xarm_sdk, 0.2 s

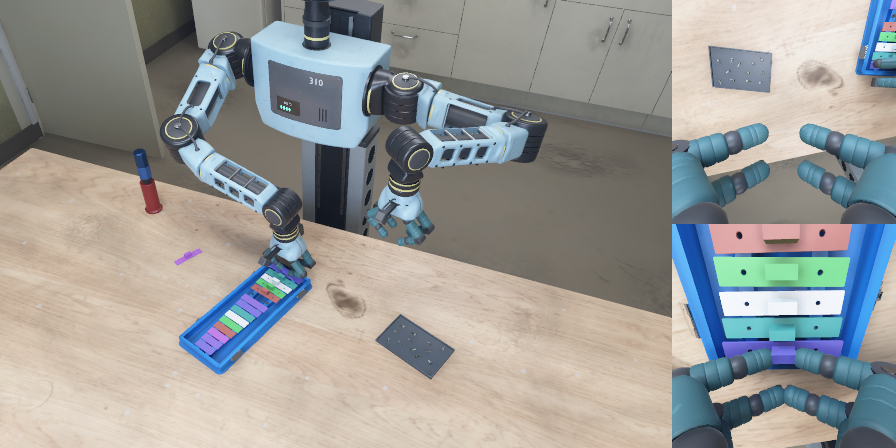R 363 89 17, -11 1 -99, -20 -98 1, 13, tips 19 -15 108, 19 15 108, -19 6 108, -19 -6 108. L 363 341 231, 0 0 -100, -18 -98 0, 23, tips 19 20 109, 19 -20 109, -19 -20 109, -19 20 109. Base. Camera 1151 544 987, -68 -29 -67, -42 91 3
right.set_servo_cartesian([363.0, 88.7, 17.1, 179.4, 6.5, -11.6])
right.set_gripper_position(100)
right.move_thumb(18.5, -14.8, 107.8)
right.move_index(18.6, 14.5, 108.1)
right.move_middle(-18.6, 5.9, 107.9)
right.move_ring(-18.6, -5.7, 107.9)
left.set_servo_cartesian([362.7, 340.6, 230.7, 179.8, 0.0, -10.4])
left.set_gripper_position(175)
left.move_thumb(18.5, 19.5, 109.3)
left.move_index(18.6, -19.7, 109.0)
left.move_middle(-18.6, -20.0, 108.7)
left.move_ring(-18.6, 19.7, 109.1)
base.move(0.0, 0.0, 0.0)

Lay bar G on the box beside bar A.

right.set_servo_cartesian([362.9, 88.6, 15.0, 179.4, 6.5, -11.6])
right.set_gripper_position(0)
right.move_thumb(18.5, -11.5, 106.0)
right.move_index(18.6, 9.6, 105.2)
right.move_middle(-18.6, 1.0, 104.8)
right.move_ring(-18.6, -1.5, 105.0)
left.set_servo_cartesian([362.7, 340.3, 230.8, 179.9, 0.0, -10.4])
left.move_index(18.6, -19.3, 109.1)
left.move_middle(-18.6, -20.2, 108.8)
left.move_ring(-18.6, 19.5, 108.5)
base.move(0.0, 0.1, 0.0)
